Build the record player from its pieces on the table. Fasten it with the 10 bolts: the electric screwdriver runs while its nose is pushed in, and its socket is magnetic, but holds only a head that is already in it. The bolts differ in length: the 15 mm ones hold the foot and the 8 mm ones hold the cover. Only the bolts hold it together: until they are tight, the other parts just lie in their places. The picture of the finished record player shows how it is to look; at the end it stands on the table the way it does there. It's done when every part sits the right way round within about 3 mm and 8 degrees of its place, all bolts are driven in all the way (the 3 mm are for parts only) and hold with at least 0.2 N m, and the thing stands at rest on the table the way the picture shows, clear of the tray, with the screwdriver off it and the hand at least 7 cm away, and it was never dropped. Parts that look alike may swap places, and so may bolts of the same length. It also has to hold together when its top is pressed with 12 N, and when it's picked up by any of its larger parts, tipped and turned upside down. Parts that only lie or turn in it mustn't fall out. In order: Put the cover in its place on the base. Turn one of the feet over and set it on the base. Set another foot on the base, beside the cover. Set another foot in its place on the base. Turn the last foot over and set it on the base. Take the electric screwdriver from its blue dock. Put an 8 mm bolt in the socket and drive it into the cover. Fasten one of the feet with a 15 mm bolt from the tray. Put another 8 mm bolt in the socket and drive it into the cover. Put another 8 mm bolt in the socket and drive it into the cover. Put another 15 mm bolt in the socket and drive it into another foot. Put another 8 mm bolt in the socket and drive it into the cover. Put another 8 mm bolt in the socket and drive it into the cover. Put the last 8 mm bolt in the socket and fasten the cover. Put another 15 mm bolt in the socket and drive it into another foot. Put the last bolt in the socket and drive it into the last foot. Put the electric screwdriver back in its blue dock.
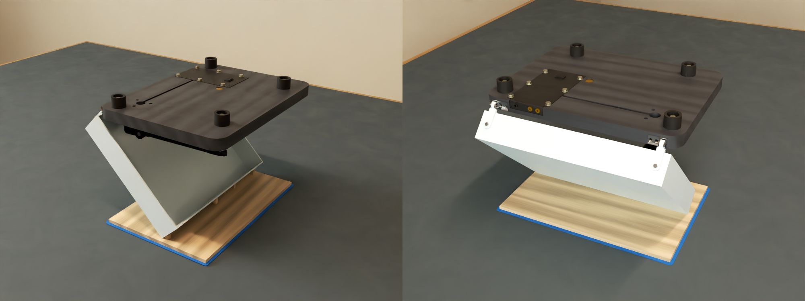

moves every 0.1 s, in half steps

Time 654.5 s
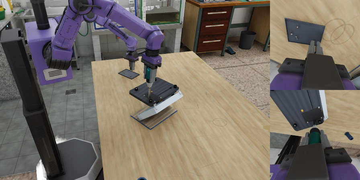C533 R517637478494600494559499419035e449541470 L493693615500600500574500433008e426590612

hold
R500498500
hold
hold
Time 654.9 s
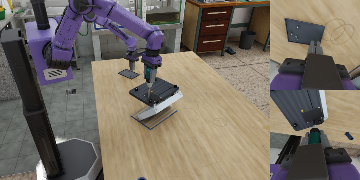C533 R517637478493600494559499419035e449541470 L493693615500600500574500433008e426590612

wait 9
R498502501
R498506501
R498510501
R498514501
R498512501
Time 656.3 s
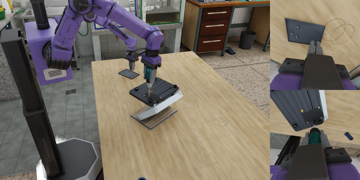C533 R517638478494600494559498419035e449541470 L492693615500600500574500433008e426590612

R500508500
hold
R499506498
R497508499
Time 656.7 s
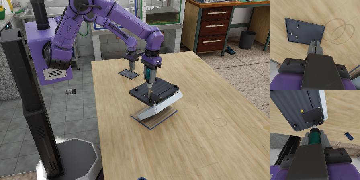C533 R517638478494600494559499419035e449541470 L492693615500600500574500433008e426590612

hold
hold
R498508501
hold
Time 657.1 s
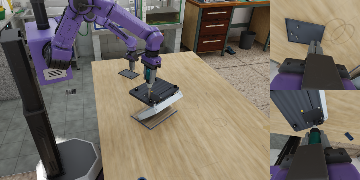C533 R517638478494600494559498419035e449541470 L492693615500600500574500433008e426590612

hold
R500508500
hold
R499510498
